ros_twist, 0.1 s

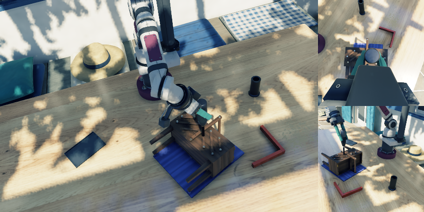R 415 95 242, -20 49 -85, 93 37 0, 32. Camera 971 -83 947, -67 5 -74, 24 96 -14

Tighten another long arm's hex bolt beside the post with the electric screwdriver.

twist: {linear: {x: 0.000, y: 0.002, z: 0.006}, angular: {x: 0.00, y: -0.03, z: 0.09}}
gripper: {position: 0.000}
